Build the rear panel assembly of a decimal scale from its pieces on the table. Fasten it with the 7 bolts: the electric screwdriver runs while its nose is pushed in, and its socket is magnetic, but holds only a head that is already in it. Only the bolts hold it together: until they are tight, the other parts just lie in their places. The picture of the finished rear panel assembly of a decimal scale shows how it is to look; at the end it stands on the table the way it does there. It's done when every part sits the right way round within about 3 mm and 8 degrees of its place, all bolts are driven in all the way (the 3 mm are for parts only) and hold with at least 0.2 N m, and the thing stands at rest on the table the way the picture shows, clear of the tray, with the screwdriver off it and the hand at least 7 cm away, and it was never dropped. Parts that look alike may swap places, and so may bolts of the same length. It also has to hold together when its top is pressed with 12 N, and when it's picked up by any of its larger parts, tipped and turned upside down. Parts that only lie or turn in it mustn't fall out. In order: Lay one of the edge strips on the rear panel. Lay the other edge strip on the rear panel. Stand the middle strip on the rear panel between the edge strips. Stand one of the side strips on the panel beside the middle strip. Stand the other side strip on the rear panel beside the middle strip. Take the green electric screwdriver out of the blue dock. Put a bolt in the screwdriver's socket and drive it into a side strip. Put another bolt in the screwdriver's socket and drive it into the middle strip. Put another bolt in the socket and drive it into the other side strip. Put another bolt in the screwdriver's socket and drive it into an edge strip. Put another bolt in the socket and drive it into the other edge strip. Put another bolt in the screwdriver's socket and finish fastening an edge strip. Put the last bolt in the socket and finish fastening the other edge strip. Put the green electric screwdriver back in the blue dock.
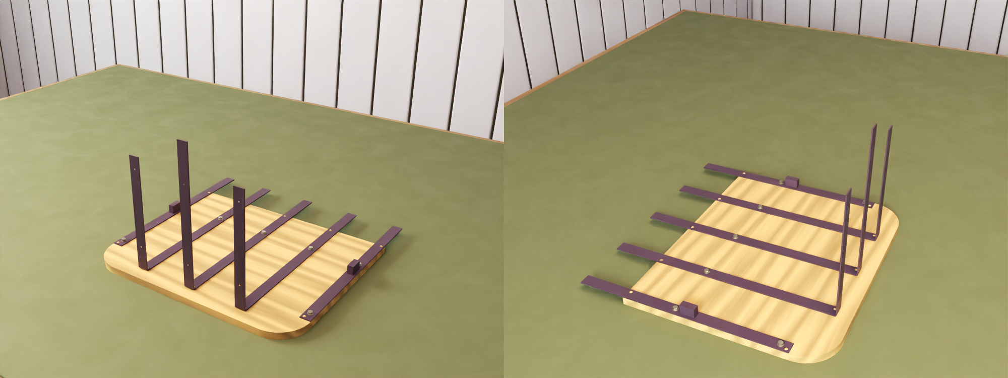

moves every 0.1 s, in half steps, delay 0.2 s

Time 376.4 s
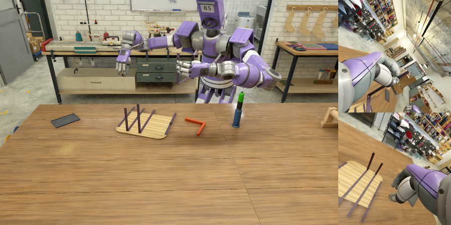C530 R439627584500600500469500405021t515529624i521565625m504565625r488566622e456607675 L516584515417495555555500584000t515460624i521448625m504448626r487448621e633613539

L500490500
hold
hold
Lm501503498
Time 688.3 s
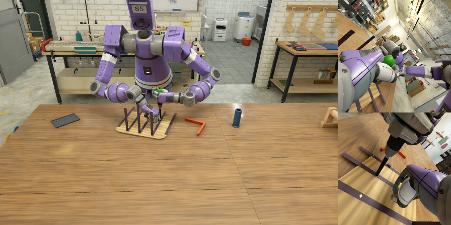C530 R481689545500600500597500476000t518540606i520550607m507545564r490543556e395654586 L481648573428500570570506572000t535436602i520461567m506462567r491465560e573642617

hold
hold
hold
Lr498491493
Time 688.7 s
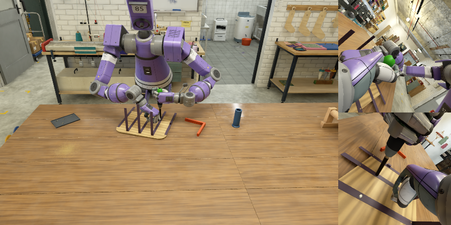C530 R481689545500600500597500476000t518540606i520550607m507545564r490543556e395654586 L481648573428500570570506572000t535436602i520461567m506462566r491465560e573642617

hold
hold
hold
hold
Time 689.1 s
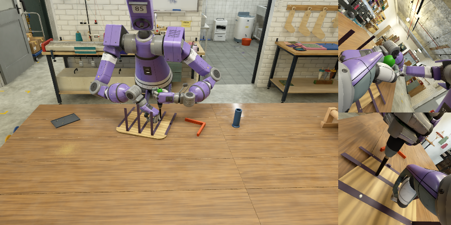C530 R481689545500600500597500476000t518540606i520550607m507545564r490543556e395654586 L481648573428500570570506572000t535436602i520461567m506462566r490465560e573642617

hold
Lm499493493
Li500492490
Lr500491493
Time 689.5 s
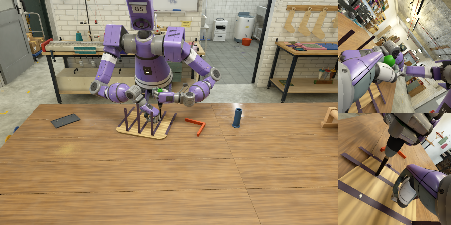C530 R481689545500600500597500476000t518540606i520550607m507545564r490543556e395654586 L481648573428500569569506572000t535435602i520461567m506462566r490465560e573642617

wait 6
Lm500493493
hold
hold
hold
Lr499491492
Li501492490
hold
hold
hold
Li501492491
hold
Lr498491493
Lm500492494
hold
hold
Lr499491493
hold
hold
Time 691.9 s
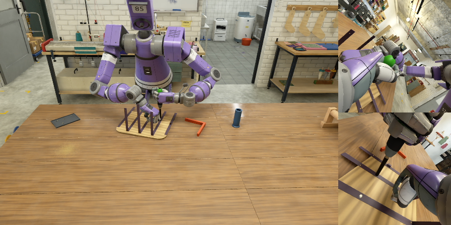C530 R481689545500600500597500476000t518540606i520550607m507545564r490543556e395654586 L481648573428500570570506572000t535435602i520461567m506462566r490465560e573642617

hold
hold
Lm500493493r500491493
hold
hold
hold
hold
hold
hold
Lr499491493
hold
hold
hold
hold
hold
hold
Lr498491493
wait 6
Lr499490493
hold
Li500492491
Lr500491493
hold
hold
hold
hold
hold
Li501492491
Lr499491493
hold
hold
hold
hold
Lm499492494
hold
hold
Lr498491493
hold
Lm500493493
hold
hold
hold
Lr500491493
hold
hold
R496490501503502500500t500503499i500498499r500500501 L501482499
R487468504504504501500t500498500i499503500m500499504r500499504 L501438499i501492490
R469450511507510502500t500493502i499509501r500499505 L501414499
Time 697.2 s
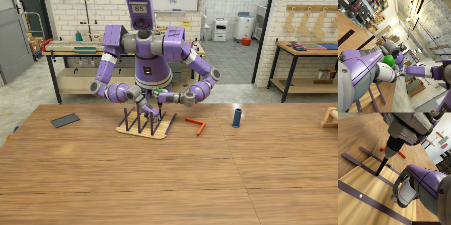C530 R481689545500600500597500476000t518540606i520550607m507545564r490543556e395654586 L481648573428500570570506572000t535435602i520461567m505462566r491465560e573642617

R443446519516518502500t500492501i499511501m500499508r500499505 L500428500
R423452524521524502500r500499505 L499458501
R415460527523526503500t500497499m499500505r500499505 L499482501e507490496
R412468530525528503500r500499503
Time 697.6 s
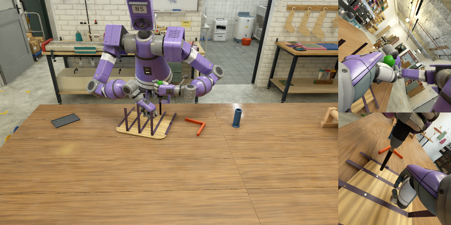C530 R474681547499600506595502469001t518535607i518558608m507543569r490542561e390652586 L481635573428499570570505572000t535435602i520461567m505462566r491465560e577636615

R409476530527528505500 Lr499491493
R412482530525528503500
R410486528524528505500
R408488525523530506500e433464546 L500500500
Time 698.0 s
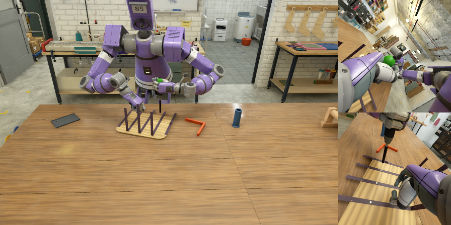C530 R455673554500597523587511451005t518532606i518562608m506543574r490540566e376648593 L481633573428499570569505572000t535435602i520461567m505462566r491465560e578635615

R409488521521530507500
R413488517520532509500 Lm501493493
R412490513515532510500
R411494508513532513500
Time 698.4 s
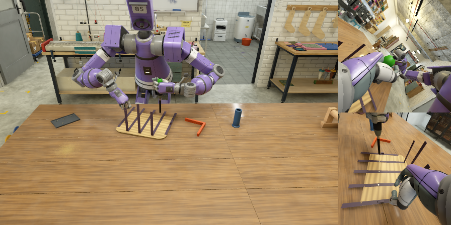C530 R436670560504592538574523436005t518532606i518562608m506543574r490540566e362641603 L481633573428498570569506572000t535435602i520461567m505462566r490465560e578636615

R411496506510534516500
R419498503508532517500
R421498499507532519500
R424502496504532518500 Lm500492493
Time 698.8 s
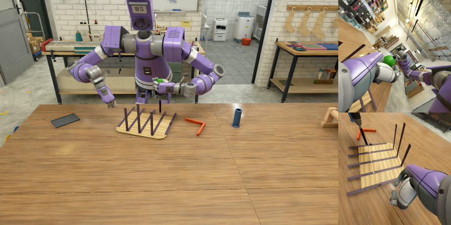C530 R418668563507589545554535423005t518532606i518562608m506543574r490540566e352632613 L481633573428498570569506572000t535435602i520461567m506462566r490465560e578636615

R429502493502532520500
R429504490501532521500
R434504489500530523500 Lm499492494
R434504489498530524500
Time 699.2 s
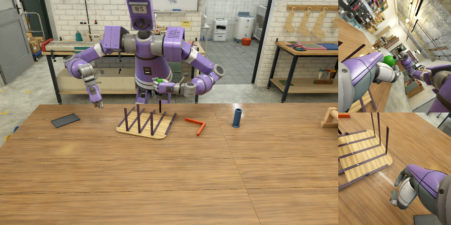C530 R402668562506588547529543415005t518532606i518562608m506543574r490540566e347623619 L481633573428498570569506572000t535435602i520461567m506462566r490465560e578636615

R439506486498528524500 Li501492491
R441508485498528524500
R442508483497528523500
R446508488495530521500
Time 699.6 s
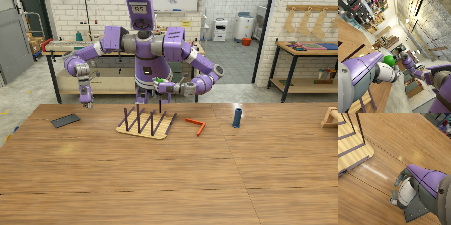C530 R388669559502589545502545411005t518532606i518562608m506543574r490540566e345619622 L481633573428498570569506572000t535435602i520461567m505462566r490465560e578636615

R446510491494530523500 Lm500493493
R449512493493530521500
R449514496493532518500
R452514499493532518500
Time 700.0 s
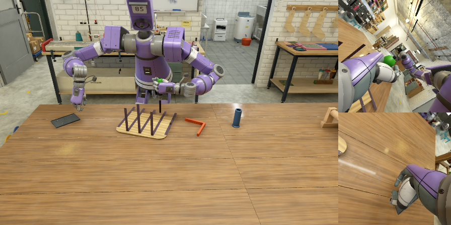C530 R376671556497590543475541412005t518532606i518562608m506543574r490540566e344619622 L481633573428498570569506572000t535435602i520461567m505462566r490465560e578636615

R456514501491532517500
R458516502490532515500
R457516505490532513500
R459516509488534514500
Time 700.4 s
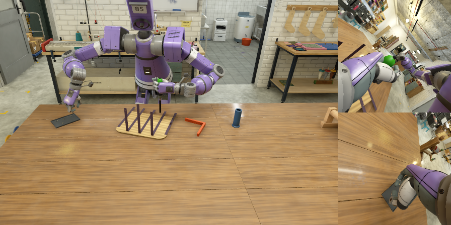C530 R365674556495592539450531419005t518532606i518562608m506543574r490540566e344618624 L481633573428498570569506572000t535435602i520461567m505462566r490465560e578636615

R462516509487534513500
R464516509487532513500
R467516512487532510500
R469518514484532510500
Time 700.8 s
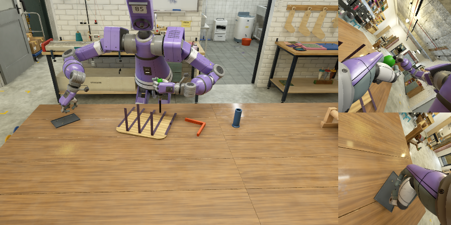C530 R356678557495595532429519433005t518532606i518562608m506543574r490540566e344618627 L481633573428498570569506572000t535435602i520461567m505462566r490465560e578636615

R470520515484532510500
R474520517484532510500 Lm501492493
R474520519483534508500
R476520521484532507500e498492510
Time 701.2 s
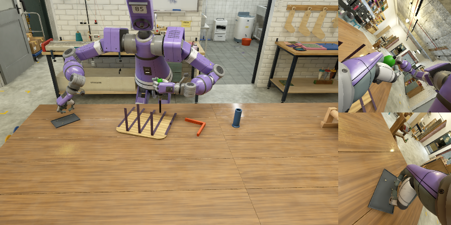C530 R350682559495597523414507450005t518532606i518562608m506543574r490540566e344617629 L481633573428498570569506572000t535435602i520461567m505462566r490465560e578636615

R477520522484532507500
R478520521481530507500
R483520522483528505500
R487516518484524504500 Lm500492493
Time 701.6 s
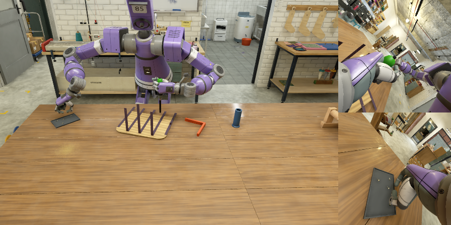C530 R344686563494599512404498472005t518532606i518562608m506543574r490540566e344616632 L481633573428498570569506572000t535435602i520461567m506462566r490465560e578635615

R488512514489518503500
R493508510491514503500 Lm499492493
R494506508494510503500
R496506504496508501500
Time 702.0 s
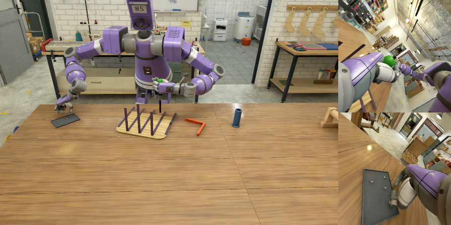C530 R341689566492600502401493490005t518532606i518562608m506543574r490540566e344616634 L481633573428498570569506572000t535435602i520461567m506462566r490465560e578635615

R497504503
hold
hold
hold
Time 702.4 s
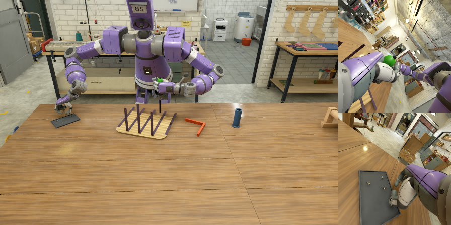C530 R340691567491600499400491496005t518532606i518562608m506543574r490540566e344617635 L481633573428498570569506572000t535435602i520461567m505462566r490465560e578635615

hold
hold
hold
hold
hold
hold
hold
hold
Lm501492494
hold
hold
hold
hold
hold
Lm499493493
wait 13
Lm501492493
hold
hold
hold
R500502494500502500500 Li500492490
R500506483500506500500
R502510473500512500500 Lm499492493
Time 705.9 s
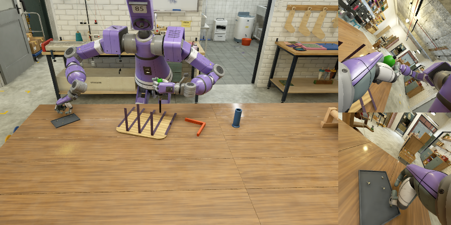C530 R340691567491600499400491496005t518532606i518562608m506543574r490540566e344617635 L481633573428498570569506572000t535435602i520461567m506462566r490465560e578635615

R502514468500514500500
R503518469500512500500
R503522483
R501520496
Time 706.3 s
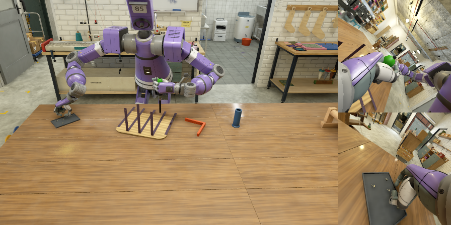C530 R340693562492600500400492504005t518532606i518562608m506543574r490540566e347625631 L481633573428498570569506572000t535435602i520461567m505462566r490465560e578635615

R500510500 Li501492491
R500504500
hold
hold
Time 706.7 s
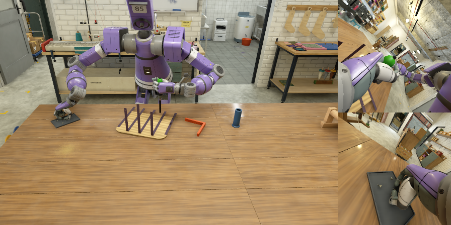C530 R341696560491600500401491506005t518532606i518562608m506543574r490540566e350630629 L481633573428498570569506572000t535435602i520461567m505462566r490465560e578635615

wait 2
Lm501492493
hold
R500502500
R500504500 Li502492491
R500504500
R500504500
R500506500
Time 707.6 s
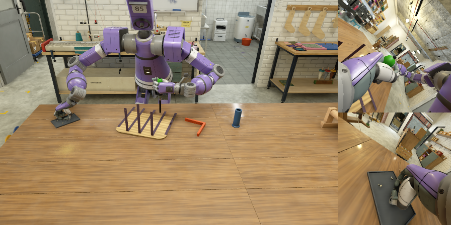C530 R341697560491600500401491506005t518532606i518562608m506543574r490540566e350630629 L481633573428498570569506572000t535435602i520461567m506462566r490465560e578635615

R500500500t500500501 Lm499492493
Li501492491
hold
hold
Li500492491
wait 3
Rt500499501
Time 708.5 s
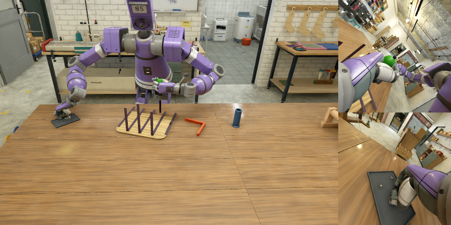C530 R341697560491600500401491506005t517533606i518562608m506543574r490540566e350630629 L481633573428498570569506572000t535435602i520461567m505462566r490465560e578635615

R500502500
R500504500t501500501i500498500
Rt500504500i500495500
Ri500495500
Ri500494499
Rt500502500i501494499 Lm501492493
Ri501495500 Li501492490
Rt500501501i500496500
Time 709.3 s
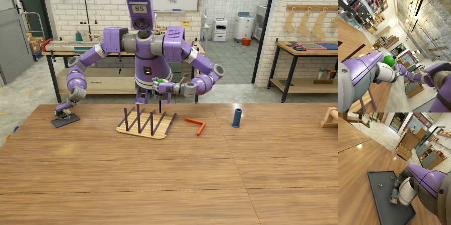C530 R341697560491600500401491506000t517536606i518557608m506543574r490540566e350631629 L481633573428498570569506572000t535435602i520461567m505462566r490465560e578635615

Rt500502501
Rt500503501
Rt500504500i500499500
Rt500500499i500498499 Lm500492494
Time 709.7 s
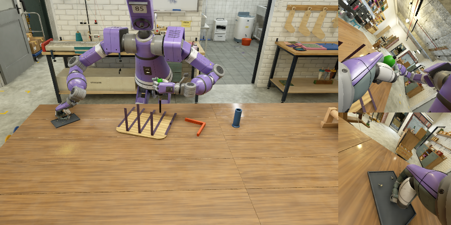C530 R341697560491600500401491506000t517538606i519552608m506543574r490540566e350631629 L481633573428498570569506572000t535435602i520461567m506462566r490465560e578635615

Rt501502498i501495497m500500498r500500497
Rm500500497
Rt501504498m500500497r500500497 Lm499493493
Rm500500497r500500497
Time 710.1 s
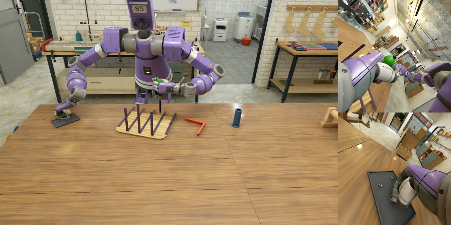C530 R341697560491600500401491506000t517539606i519552608m506543573r490540565e350631629 L481633573428498570569506572000t535435602i520461567m506462567r490465560e578635615

R500494500m500500497r500500497
R500486500m500500497r500500497 Li502492491
R500482500t500504498m500500497r500501497
R500482500m500500497
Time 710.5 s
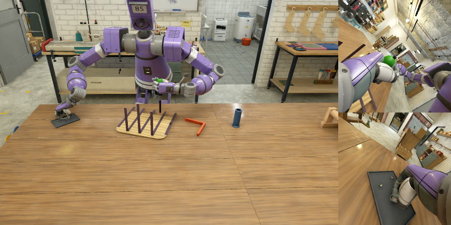C530 R341697560491600500401491506000t518539606i519551608m506543569r490540561e350630629 L481633573428498570569506572000t535435602i520461567m505462566r490465560e578635615

Rr500501498
R500496500m500501498r500501499 Li501492491
Rr500501499
hold
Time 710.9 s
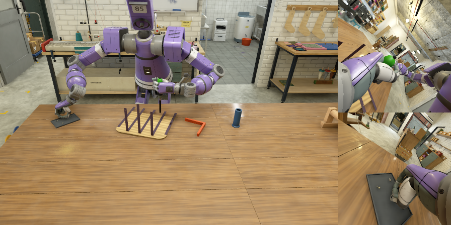C530 R341693560491600500401491506000t518539606i519551608m506543565r490541558e349629629 L481633573428498570569506572000t535436602i521461567m505462566r490465560e578635615

Rm500501499 Lm500492494
hold
hold
Li500492491
hold
hold
Lm501493493
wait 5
Lm500493493
Li501492491
hold
Lm499492493
hold
hold
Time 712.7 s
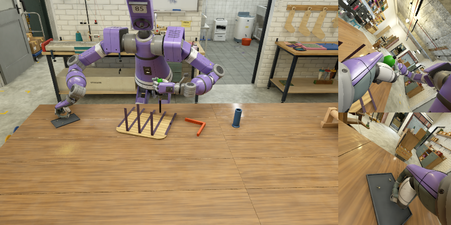C530 R341693560491600500401491506000t518539606i519551608m506545563r490542557e349629629 L481633573428498570569506572000t535435602i520461567m505462566r490465560e578635615

hold
hold
hold
hold
Lm500492494
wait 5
Li502492491
Lm501493493
hold
hold
hold
Li501492491
hold
Lm499493493
Li500492490
hold
R500496500 L497498497501500499500
R499486499 L486496486507498499500
R500476497501498501500 L471490470516494496500
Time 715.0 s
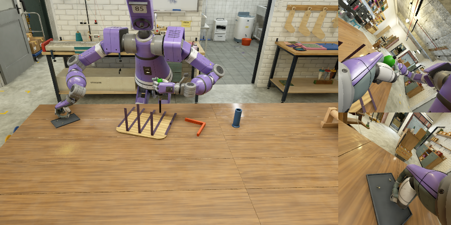C530 R341693560491600500401491506000t518539606i519551608m506545563r490542557e349629629 L481633573428498570569505572000t535435602i520461567m505462566r490465560e578635615

R504466493504492501500 L451482455523492495500i501492491m500492494
R507462487507486504500 L437474447526492495500
R509464483508480506500 L425468445524492496500
R512472480510476507500 L423466452520492495500
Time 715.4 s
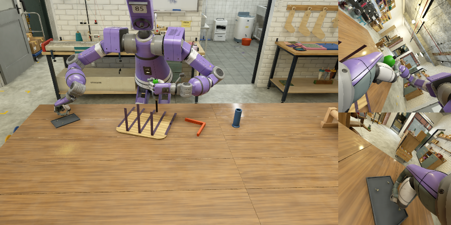C530 R341687559490599502401490502000t518539606i519551608m506545563r490542557e348627629 L473630566426491566567494574000t535435602i520461567m505462566r490465560e577637608

R514480480510474507500 L427464459514494495500
R515484478508472509500 L431464466511494497500
R513490479510474507500 L438468474507496499500
R513492479511474509500 L440468478506496497500
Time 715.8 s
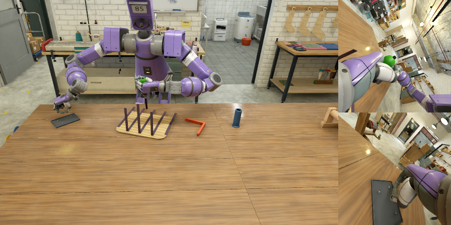C530 R344682555484598506403485483000t518539606i519551608m506545563r490542557e347626626 L457622556423484562564483575000t535435602i520461567m505462566r490465560e571640589

R513494479510472507500 L442468481
R514496480510472507500 L445470484501498499500e469484436
R514496480508474509500 L445472484501498499500
R514498480508474509500 L445472484501498499500
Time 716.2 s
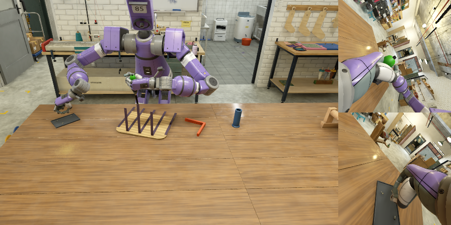C530 R346680551476597510409481463000t518539606i519551608m506545563r490542557e348627624 L444616551422482560563479575000t535435602i520461567m505462566r490465560e563640575

R513498479508474509500 L448472484501498499500m501493493
R516498479510472507500 L449472482
R519500479510472507500 L452474479501498499500e461476451
R522498479508474509500 L452474477
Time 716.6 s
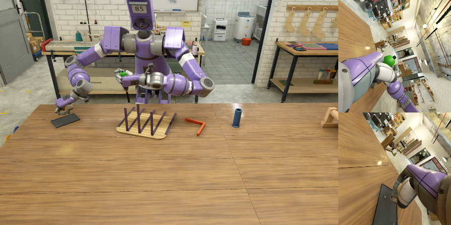C530 R349680547468594511419479445000t517539606i519551608m506545563r490542557e348627622 L432610548422481559562478575000t535435602i520461567m506462566r490465560e554637562

R524500479508474509500 L452474474
R529498478508472509500e503502483 L454476472500498497500
R530500479510472510500 L455478468500496497500m500492493
R531500478507474510500 L457478464501496499500
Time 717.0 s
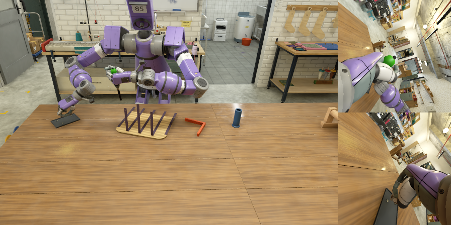C530 R353679542460591511434479428000t517539606i519551608m506545563r490542557e349628619 L422604543422480559562478575000t535435602i520461567m506462566r490465560e545634553

R536500477507474510500 L460478461503496497500
R540500475507472510500 L463480458m499492493
R544500477507472510500 L464482454501496496500
R546500478506474509500 L467484451
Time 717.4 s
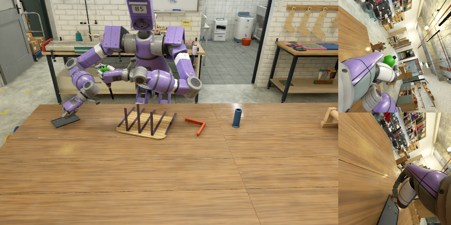C530 R360679537451587507451479415000t517539606i519551608m506545563r490542557e351630616 L413600535420480557560476576000t535435602i520461567m506462566r490465560e535631547

R551500478506472509500 L468484444501496496500
R556500477507472510500 L470488440503494497500
R558500477505472511500e517512472 L471488436503494497500e461480485
R560500476504472510500 L473490434501494496500
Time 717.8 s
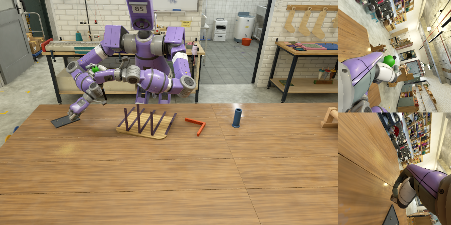C530 R370679532444583500471481406000t517539606i519551608m506545563r490542557e353633612 L405597524419481555558473577000t535435602i520461567m505462566r490465560e525628543

R561498474504472510500 L477490433501494496500
R564498474504472510500 L481494435501494496500
R561494474503474511500 L484496437501494496500m500492494
R557492475503474511500 L485496445501496496500
